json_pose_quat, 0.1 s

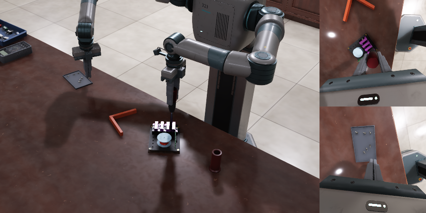R 510 -468 57, -6 -9 -99, -89 45 1, 2. L 530 75 174, 0 1 -100, -98 -18 0, 38. Base. Camera 1709 943 1217, -63 -50 -60, -63 77 2
{"right": {"position": [0.510, -0.468, 0.057], "rotation": [0.049, 0.522, -0.851, 0.025], "gripper": 0.002}, "left": {"position": [0.530, 0.075, 0.174], "rotation": [0.003, -0.767, 0.642, 0.002], "gripper": 0.038}, "base": [0.000, 0.000, 0.000]}

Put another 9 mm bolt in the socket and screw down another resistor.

{"right": {"position": [0.518, -0.415, 0.062], "rotation": [-0.034, 0.531, -0.846, -0.032], "gripper": 0.000}, "left": {"position": [0.530, 0.075, 0.171], "rotation": [0.002, -0.767, 0.642, 0.001], "gripper": 0.028}}
